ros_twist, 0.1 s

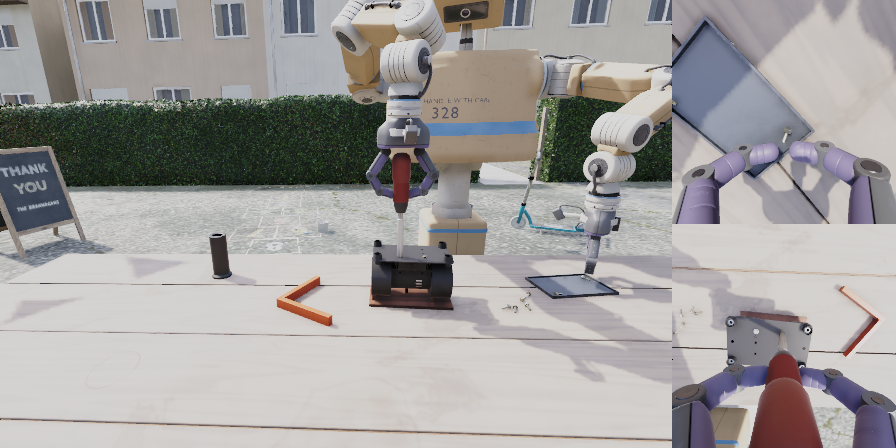R 494 -223 219, -3 0 -100, 0 -100 0, 23, tips 0 -20 130, 0 19 130. L 380 216 25, 0 0 -100, -85 53 0, 9, tips 0 13 130, 0 -13 130. Base. Camera 1154 -297 366, -96 -7 -28, -7 100 -2

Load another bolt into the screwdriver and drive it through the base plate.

right_twist: {linear: {x: 0.000, y: 0.000, z: 0.000}, angular: {x: 0.00, y: 0.00, z: 0.00}}
right_gripper: {position: 0.008}
right_thumb: {thumb_x: 0.000, thumb_y: 0.000, thumb_z: 0.000}
right_index: {index_x: 0.000, index_y: 0.000, index_z: 0.000}
left_twist: {linear: {x: 0.000, y: 0.000, z: 0.000}, angular: {x: 0.00, y: 0.00, z: 0.00}}
left_gripper: {position: 0.009}
left_thumb: {thumb_x: 0.000, thumb_y: 0.000, thumb_z: 0.000}
left_index: {index_x: 0.000, index_y: 0.000, index_z: 0.000}
cmd_vel: {linear: {x: 0.000, y: 0.000}, angular: {z: 0.00}}
